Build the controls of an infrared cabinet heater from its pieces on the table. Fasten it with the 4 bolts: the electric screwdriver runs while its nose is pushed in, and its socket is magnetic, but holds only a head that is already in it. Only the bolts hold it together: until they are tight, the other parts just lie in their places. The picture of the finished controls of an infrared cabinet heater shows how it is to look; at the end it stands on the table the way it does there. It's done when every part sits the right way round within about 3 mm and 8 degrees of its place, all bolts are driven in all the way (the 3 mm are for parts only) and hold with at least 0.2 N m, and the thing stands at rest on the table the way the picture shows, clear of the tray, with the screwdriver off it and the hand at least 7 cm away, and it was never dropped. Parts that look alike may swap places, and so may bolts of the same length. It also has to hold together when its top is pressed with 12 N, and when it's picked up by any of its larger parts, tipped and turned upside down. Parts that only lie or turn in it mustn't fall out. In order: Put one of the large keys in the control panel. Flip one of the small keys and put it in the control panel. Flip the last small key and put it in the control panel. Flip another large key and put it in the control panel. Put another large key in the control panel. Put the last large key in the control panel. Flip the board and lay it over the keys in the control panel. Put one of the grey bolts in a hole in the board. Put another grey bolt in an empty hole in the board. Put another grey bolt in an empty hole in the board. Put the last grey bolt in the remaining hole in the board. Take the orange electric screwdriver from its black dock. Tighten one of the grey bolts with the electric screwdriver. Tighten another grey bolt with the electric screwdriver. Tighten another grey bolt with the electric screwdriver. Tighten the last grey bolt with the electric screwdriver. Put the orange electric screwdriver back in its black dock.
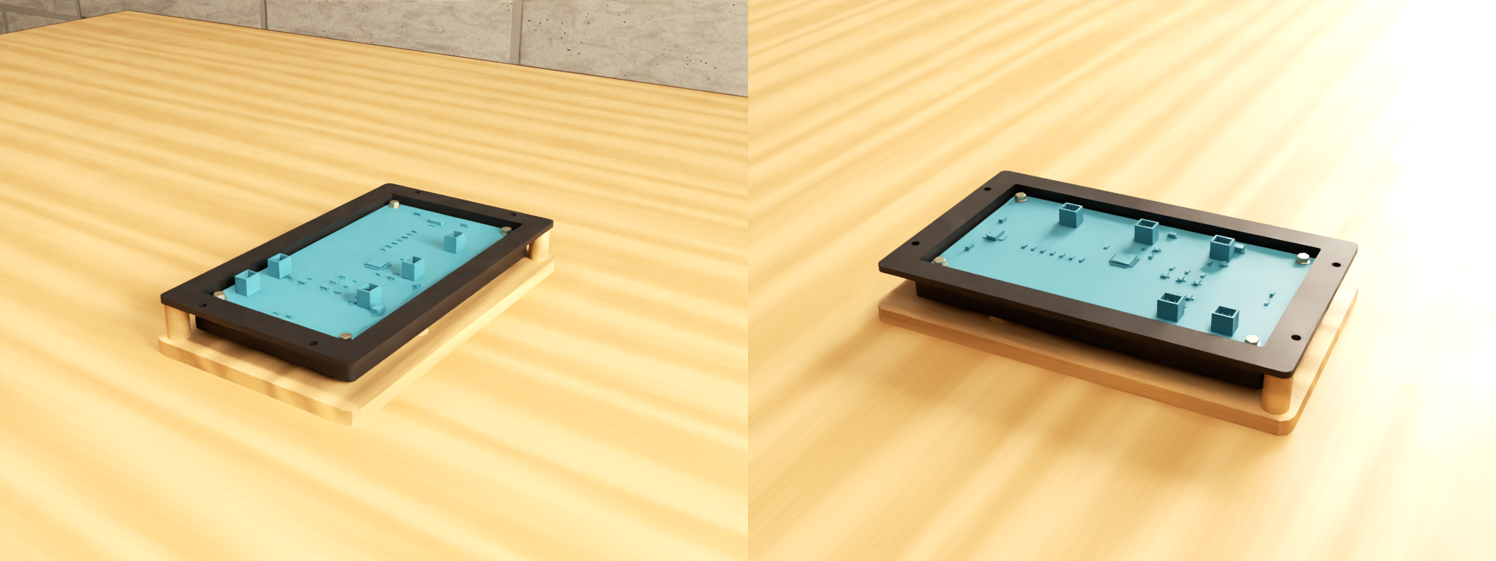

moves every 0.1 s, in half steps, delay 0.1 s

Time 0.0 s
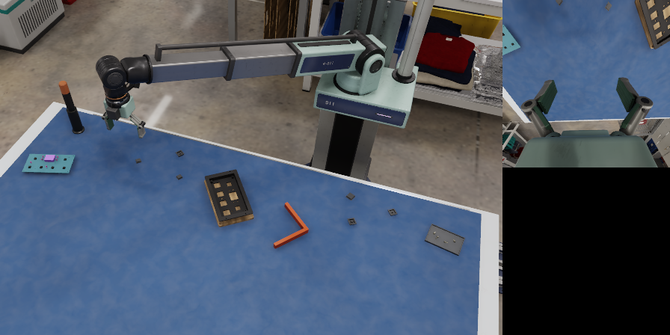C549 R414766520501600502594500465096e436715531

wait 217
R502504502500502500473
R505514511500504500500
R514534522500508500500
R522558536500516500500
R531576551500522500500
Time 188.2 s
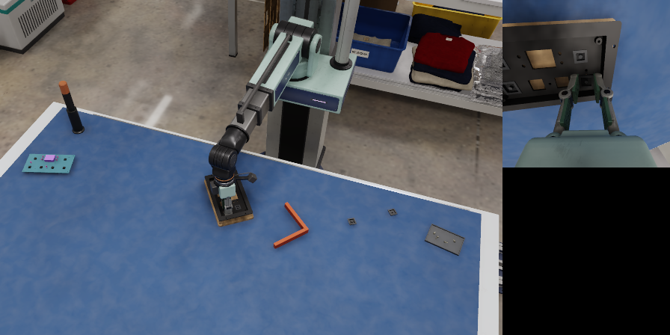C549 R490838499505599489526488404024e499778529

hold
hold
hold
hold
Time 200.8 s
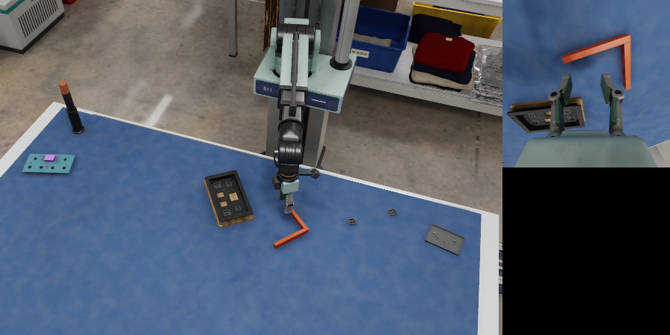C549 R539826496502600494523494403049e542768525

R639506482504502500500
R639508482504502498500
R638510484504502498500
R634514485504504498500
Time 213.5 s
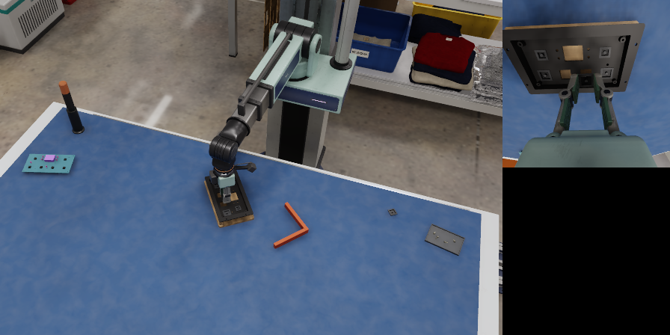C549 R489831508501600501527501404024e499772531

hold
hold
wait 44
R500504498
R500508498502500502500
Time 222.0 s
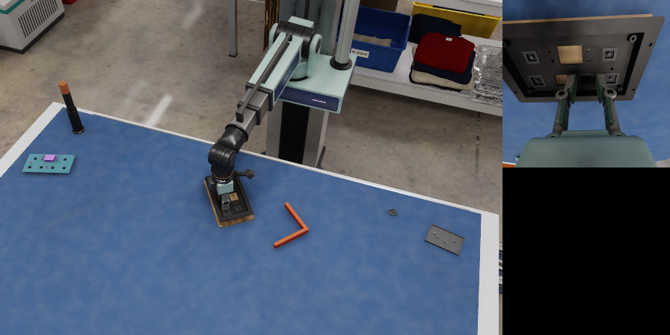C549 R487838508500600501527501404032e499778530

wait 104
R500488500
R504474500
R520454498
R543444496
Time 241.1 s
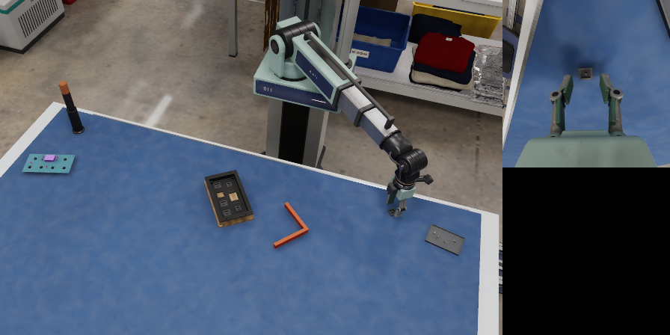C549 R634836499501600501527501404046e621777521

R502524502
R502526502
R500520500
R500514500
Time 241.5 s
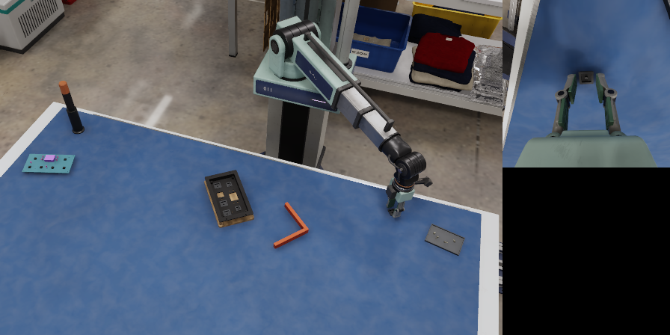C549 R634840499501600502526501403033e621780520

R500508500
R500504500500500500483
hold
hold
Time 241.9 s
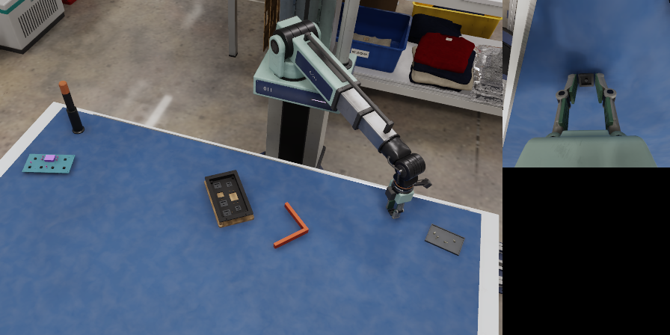C549 R634841499502600502526501403025e621781520

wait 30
R500496500
R500486500
R496470500
R478448500
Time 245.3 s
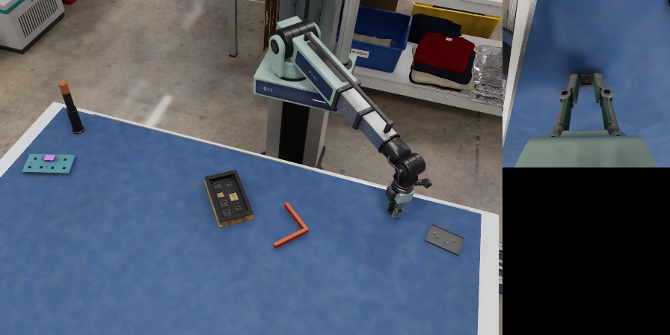C549 R634841499502600502526501403024e621781520

R455434504
R421438508
R394452513
R376468518
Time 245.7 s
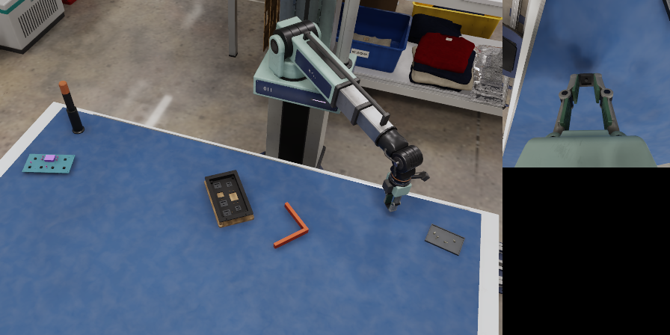C549 R630833499502600502526501403024e616772521

R369480519
R365490519
R363496518
R364500516
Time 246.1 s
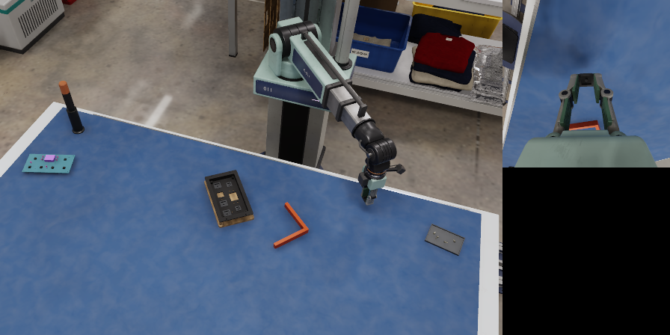C549 R606827503502600502526501403024e597769526

R364502516
R366502515498500502500
R368500515
R368500515
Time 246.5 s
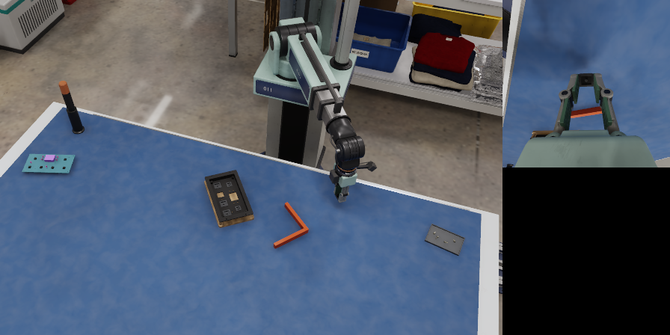C549 R584827505502600502526501403024e577769530

R366500517
R365502519
R367500519500498504500
R368498517
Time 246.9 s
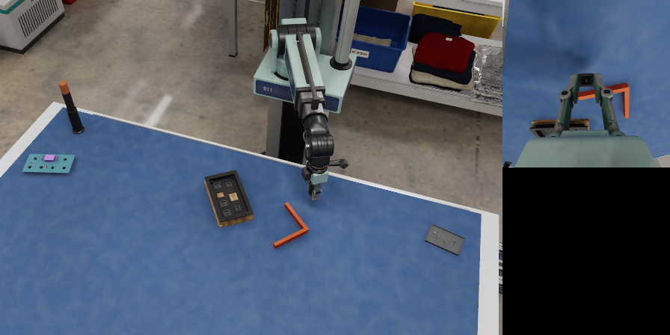C549 R561827508503600501526500403024e559769534

R368494515
R366494515
R366496517
R366502517
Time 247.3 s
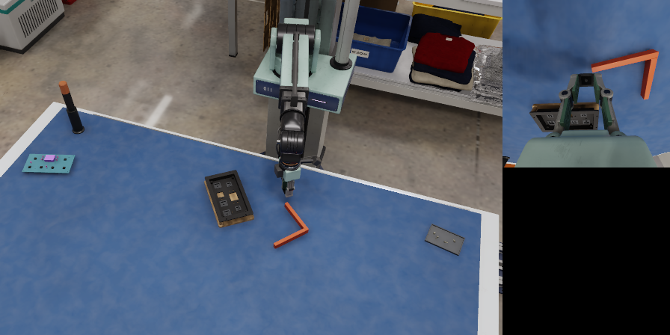C549 R539826511502600501527500404024e541768537

R367504519
R367504519
R367504519
R368506517
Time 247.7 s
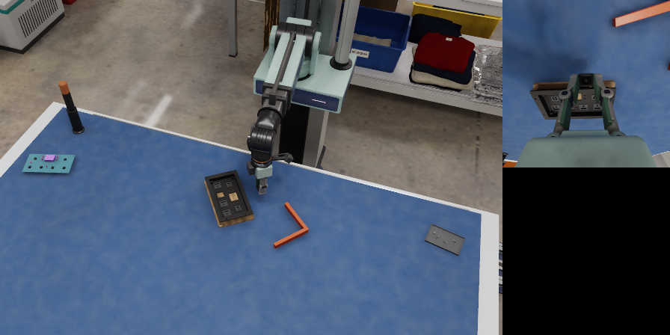C549 R517827514502600501527500404024e523768539

R372510517
R384516514
R400518512
R427518507
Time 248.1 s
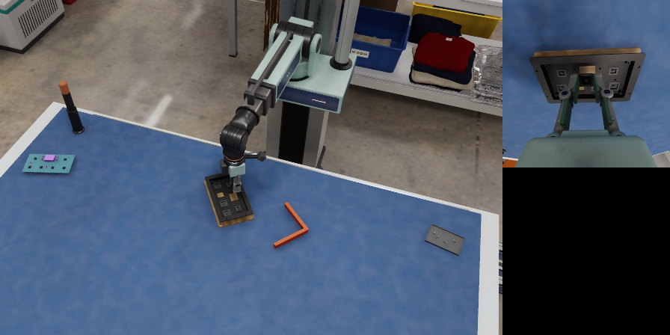C549 R495828517502600500527500404024e506770541

R451512503
R474508499
hold
hold
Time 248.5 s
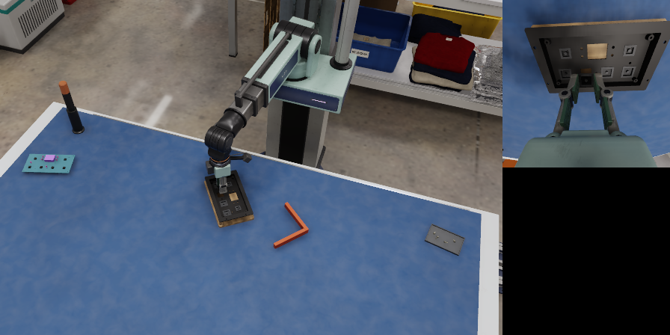C549 R485831518502600501527500404024e497772541

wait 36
R500502500
R498506500500500502500
R498510500502500502500
R496512500
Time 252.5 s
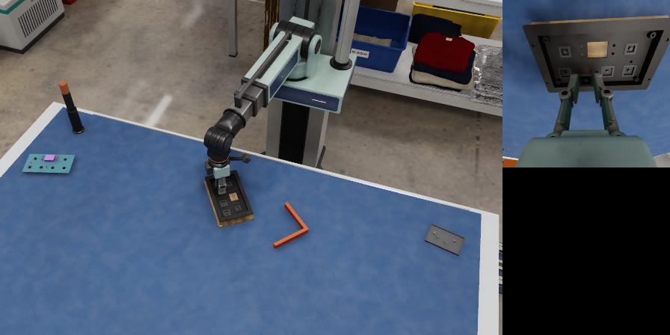C549 R485831518501600501527500404024e497772540

R498512500
R498514500
R500516500
R500516500
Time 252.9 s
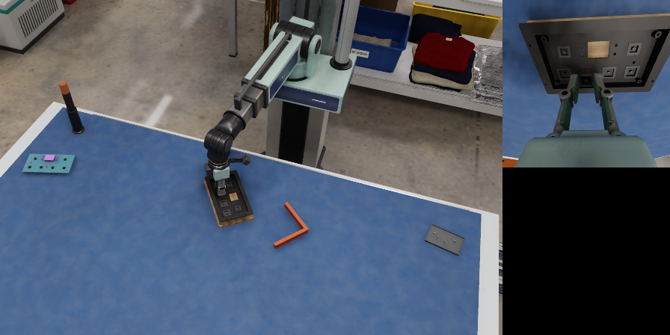C549 R484833518500600501527501404024e497774540

R500516500
R500516500
R500516500
R500512500
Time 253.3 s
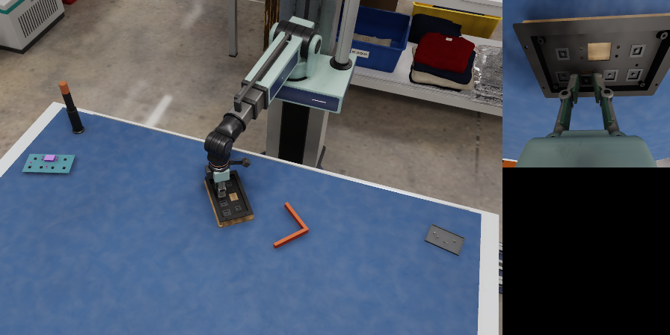C549 R484836518500600501527501404024e497776540

R500508500
hold
R500504500
hold
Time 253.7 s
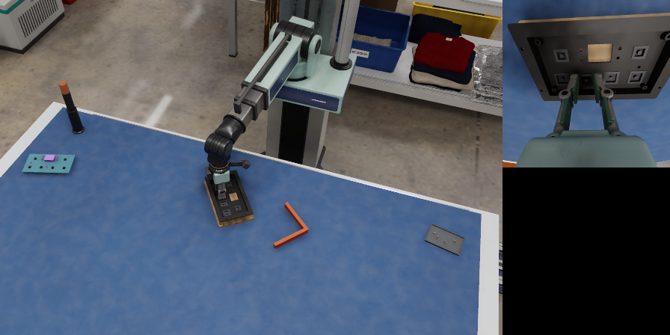C549 R484838518500600501527501404024e497778540

hold
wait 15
R500502498
hold
hold
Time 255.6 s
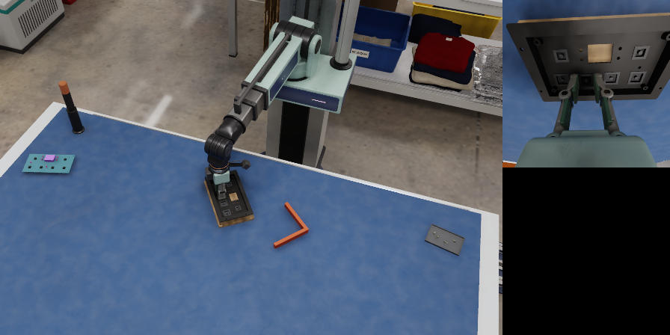C549 R484838518500600501527501404024e497778540

R500502498
R500504500
hold
hold
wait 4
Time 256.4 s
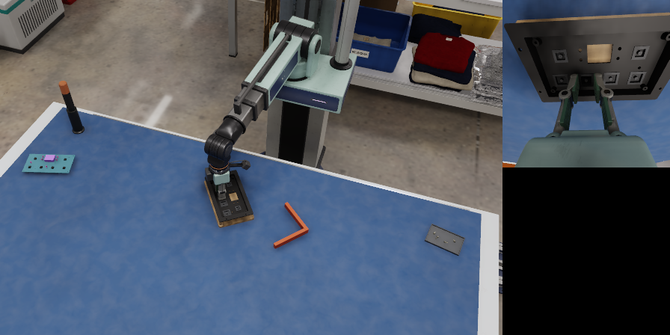C549 R484838518500600501527501404024e497778540

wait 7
R500500500
hold
hold
R500500500500500500515
R500500500500500500507
hold
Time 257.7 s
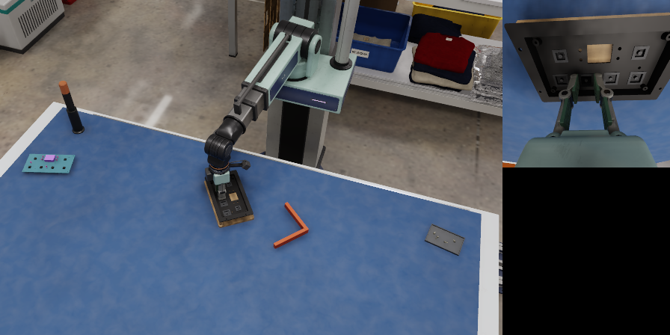C549 R484838518500600501527501404024e497778540

hold
hold
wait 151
R500496500
R500486500
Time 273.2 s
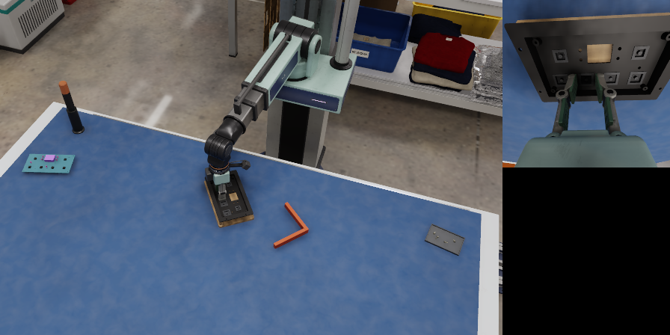C549 R484838518500600501527501404031e497778540

R494472501500496500500
R473454509502484498500
R446446519503470494500
R413452525505452490500
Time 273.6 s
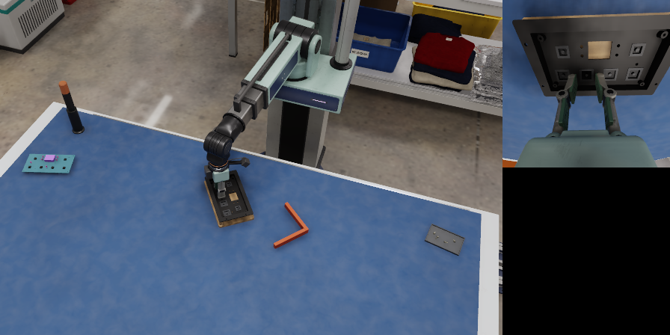C549 R483834518501600502530501405031e496775540

R389468529507440487540
R374482529511432487540
R370490529513430487540
R372496531513428489540
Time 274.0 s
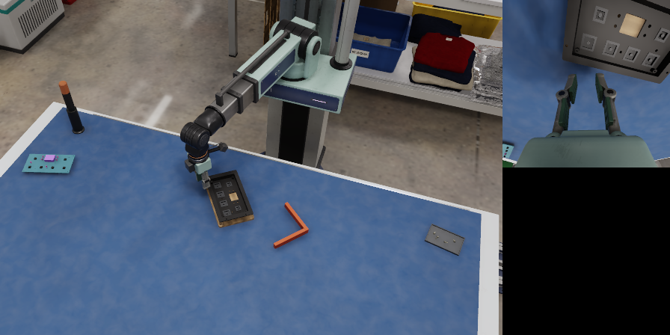C549 R467828523506600506558501418036e479770540

R374500531513428489532
R376500532515428491500
R379498528517430494500
R377498526519430496500
